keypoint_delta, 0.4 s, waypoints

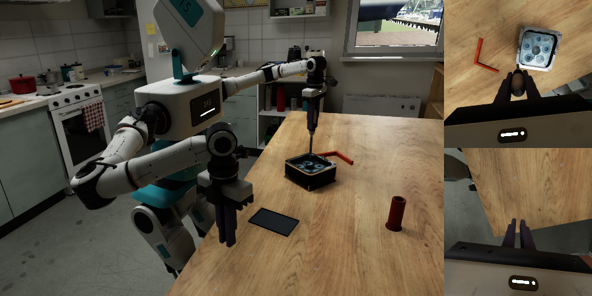R -11 488 593, 1 100 -1, 74 -1 -68, 12. L 371 439 1249, 1 100 0, -68 0 -73, 29. Base. Camera 650, -2 39 92, 100 5 0

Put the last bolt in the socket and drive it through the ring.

R500500500 L500504502519500519480500478 B500500500
